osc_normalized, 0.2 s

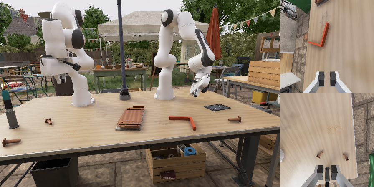R 519 -329 271, 0 0 -100, 96 -28 0, 15. L 429 455 121, 50 -52 -69, -82 -2 -58, 11. Camera 1301 -38 380, -96 13 -25, 14 99 -3

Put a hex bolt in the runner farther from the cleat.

[0.000, 0.000, 0.000, 0.000, 0.000, 0.000, 0.63, -0.074, 0.178, -0.019, -0.143, 0.089, 0.365, 0.72]
